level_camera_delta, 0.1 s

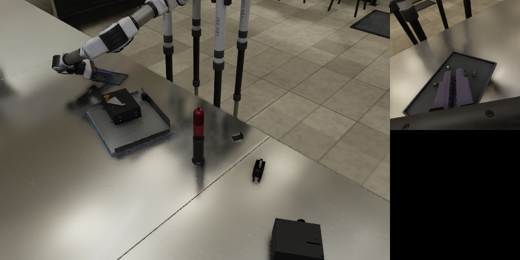R -418 825 1409, 85 43 31, 35 0 -94, 6. Base. Camera 856, 0 64 77, 100 0 0

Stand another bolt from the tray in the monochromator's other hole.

R500499498497499501494 B500500500
